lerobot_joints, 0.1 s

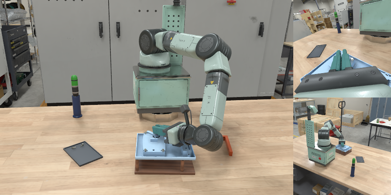R joints -30 83 -34 75 -4 96 -36, 372 -70 110, -77 -60 -22, -62 78 1, 7. Camera 1257 -218 573, -93 11 -35, 11 99 1
{"j1.pos": -30.1, "j2.pos": 82.9, "j3.pos": -33.9, "j4.pos": 74.8, "j5.pos": -3.6, "j6.pos": 96.1, "j7.pos": -36.2, "grip.pos": 7}

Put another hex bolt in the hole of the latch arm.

{"j1.pos": -30.0, "j2.pos": 82.9, "j3.pos": -33.9, "j4.pos": 74.9, "j5.pos": -3.6, "j6.pos": 96.0, "j7.pos": -36.2, "grip.pos": 14}
